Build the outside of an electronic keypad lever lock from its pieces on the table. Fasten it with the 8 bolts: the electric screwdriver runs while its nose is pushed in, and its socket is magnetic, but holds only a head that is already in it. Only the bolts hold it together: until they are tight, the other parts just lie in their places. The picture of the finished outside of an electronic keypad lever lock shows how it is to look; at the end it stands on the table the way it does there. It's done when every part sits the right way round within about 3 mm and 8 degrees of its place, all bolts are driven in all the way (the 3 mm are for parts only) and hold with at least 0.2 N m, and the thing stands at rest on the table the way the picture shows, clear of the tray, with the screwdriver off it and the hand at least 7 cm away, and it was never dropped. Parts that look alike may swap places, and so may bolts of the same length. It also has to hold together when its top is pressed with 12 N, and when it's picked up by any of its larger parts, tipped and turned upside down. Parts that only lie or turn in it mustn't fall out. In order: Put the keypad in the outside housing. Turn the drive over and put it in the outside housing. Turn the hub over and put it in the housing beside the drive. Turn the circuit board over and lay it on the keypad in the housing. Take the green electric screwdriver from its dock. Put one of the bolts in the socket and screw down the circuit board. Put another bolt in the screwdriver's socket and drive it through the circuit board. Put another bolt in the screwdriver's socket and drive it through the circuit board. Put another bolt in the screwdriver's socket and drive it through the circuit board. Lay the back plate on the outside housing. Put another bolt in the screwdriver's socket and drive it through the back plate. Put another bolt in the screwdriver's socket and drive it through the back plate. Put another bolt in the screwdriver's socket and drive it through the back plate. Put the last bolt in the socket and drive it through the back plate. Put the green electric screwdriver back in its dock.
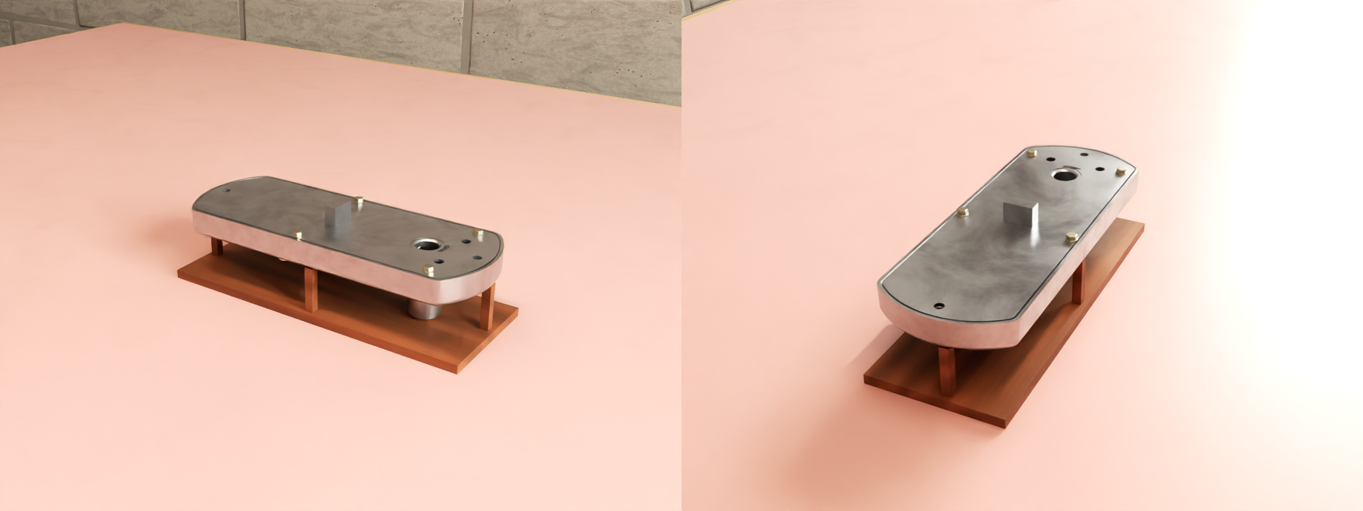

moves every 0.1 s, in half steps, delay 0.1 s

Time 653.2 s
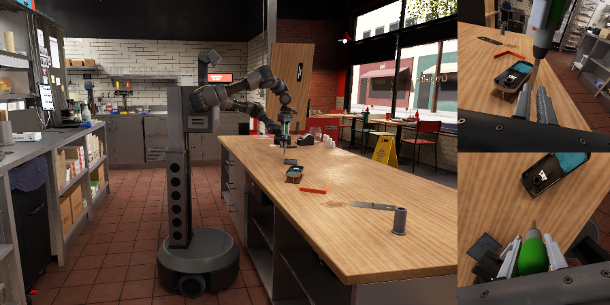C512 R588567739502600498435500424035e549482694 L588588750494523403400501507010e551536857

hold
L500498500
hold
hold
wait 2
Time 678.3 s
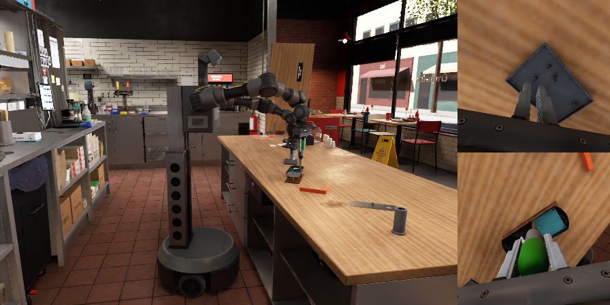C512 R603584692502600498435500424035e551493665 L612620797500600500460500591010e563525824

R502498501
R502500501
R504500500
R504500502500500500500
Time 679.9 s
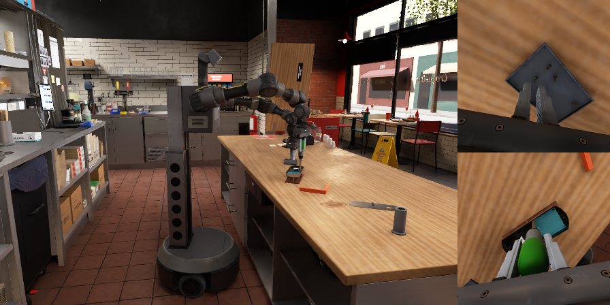C512 R604584692502600498435500424035e551493666 L612620797500600500460500591010e563525824

hold
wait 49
R500504500
R500506500
R500508500
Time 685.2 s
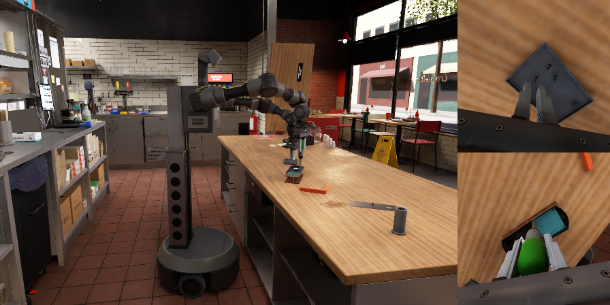C512 R604584692502600498435500424035e551493666 L612620797500600500460500591010e563525824

R500508500
R500508500
hold
hold
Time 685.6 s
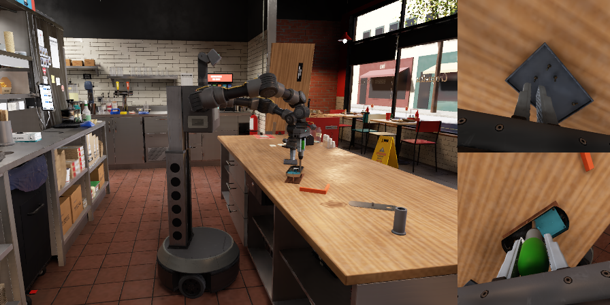C512 R604585692502600498435500424035e551493665 L612620797500600500460500591010e563525824

hold
hold
R500508500
R500510500
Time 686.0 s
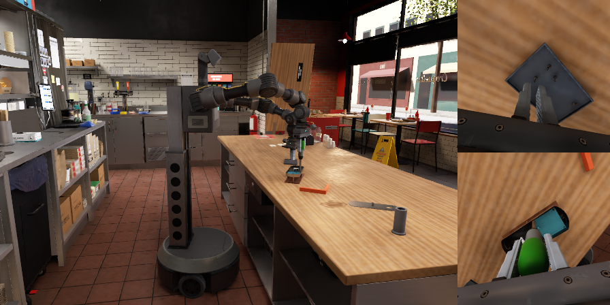C512 R604585692502600498435500424035e551493665 L612620797500600500460500591010e563525824

hold
hold
R500510500 L501506498500504500500
L501516498500512500500
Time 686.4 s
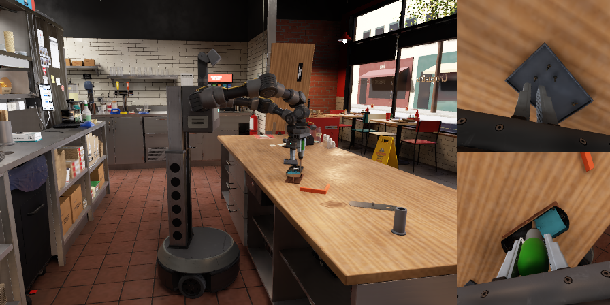C512 R604585692502600498435500424035e551493665 L612620797500600500460500592010e563525824

R500510500 L500524500500514500500
R500510500 L502528501500512500500
L502524501
R500512500 L502518501
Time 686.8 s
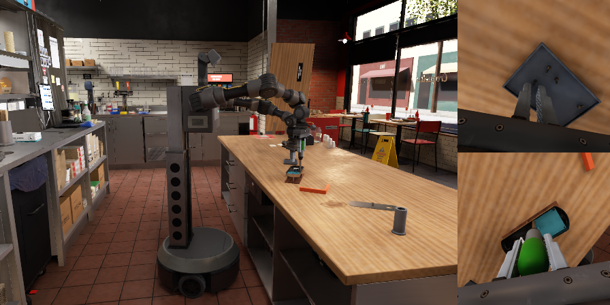C512 R604585692502600498435500424035e551494665 L612625797500600500467500595010e563527823

hold
hold
L501500498500500500489
hold
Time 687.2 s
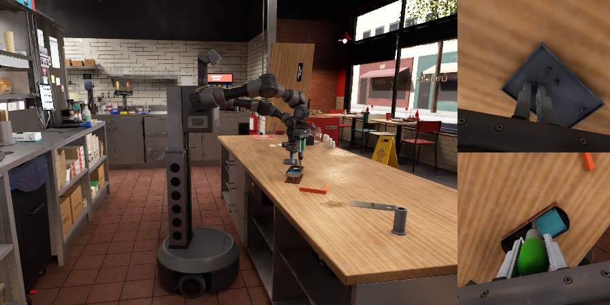C512 R604585692502600498435500424035e551494665 L612626797500600500468500595010e563529822

hold
R500512500
hold
hold
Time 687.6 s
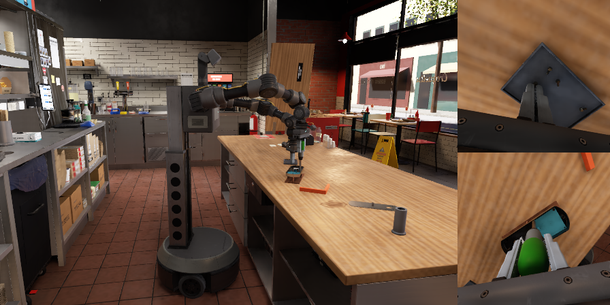C512 R604586692502600498435500424035e551494665 L612626797501600500468501595001e563529822

hold
hold
hold
R500512500
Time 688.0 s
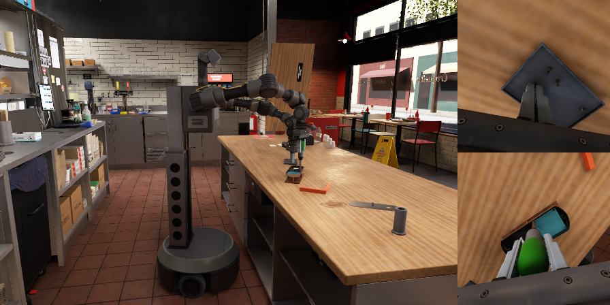C512 R604586692502600498435500424035e551494665 L612626797501600500468500595001e563529822

hold
hold
hold
hold
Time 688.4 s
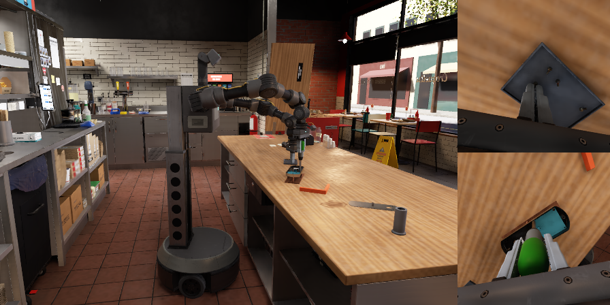C512 R604586692502600498435500424035e551494665 L612626797501600500468501595001e563529822

R500512500
hold
hold
hold
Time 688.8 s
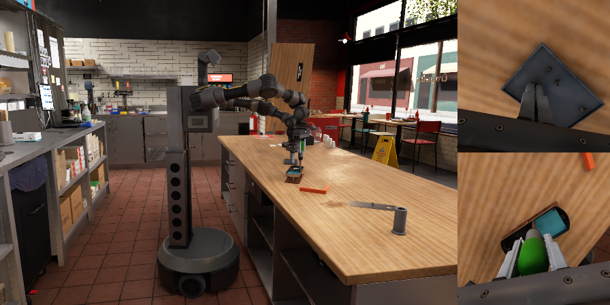C512 R604586692502600498435500424035e551494665 L612626797501600500468501595001e563529822

R500512500
hold
R500512500
hold
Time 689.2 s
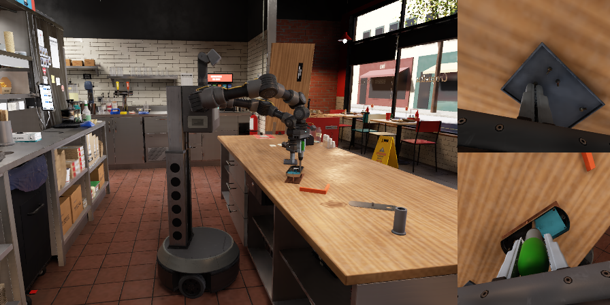C512 R604586692502600498435500424035e551494666 L612626797501600500468501595001e563529822

hold
hold
Re503528490
hold
